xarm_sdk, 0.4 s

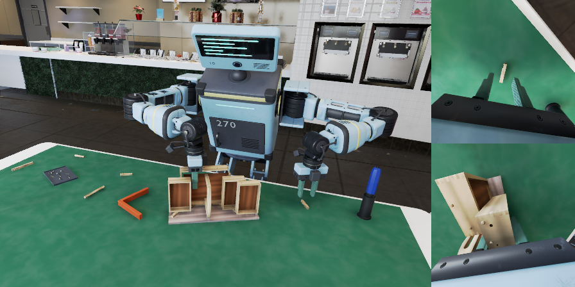R 501 -57 860, -1 1 -100, -90 -43 0, 32. L 348 341 814, 0 0 -100, -45 89 0, 40. Base. Camera 1344 276 1386, -89 -27 -38, -30 95 3
right.set_servo_cartesian([500.9, -57.0, 860.0, 180.0, 0.7, -64.2])
right.set_gripper_position(246)
left.set_servo_cartesian([347.9, 341.3, 814.0, 180.0, -0.2, -153.0])
left.set_gripper_position(309)
base.move(0.0, 0.0, 0.0)

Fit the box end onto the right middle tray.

right.set_servo_cartesian([501.5, -56.5, 846.0, 180.1, 0.6, -64.3])
right.set_gripper_position(169)
left.set_servo_cartesian([347.9, 341.4, 814.0, 180.0, -0.2, -153.0])
